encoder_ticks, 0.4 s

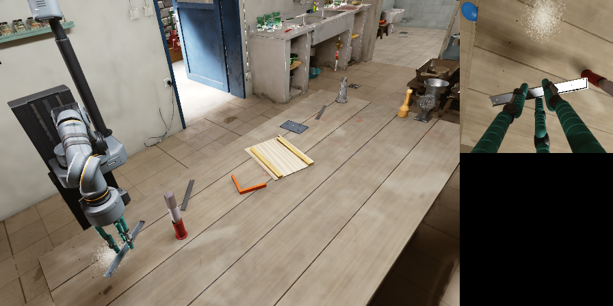R joints -20 33 37 73 -23 82 -101, 632 -49 960, 2 0 -100, -89 45 -2, 33. Torso joints 715. Base. Camera 1297 -110 1657, -64 51 -58, 67 73 -10
1824,2426,2466,2879,1781,2983,905,33,715,0,0,2048

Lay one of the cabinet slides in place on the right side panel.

1844,2409,2371,2838,1705,3169,828,24,715,0,0,2048
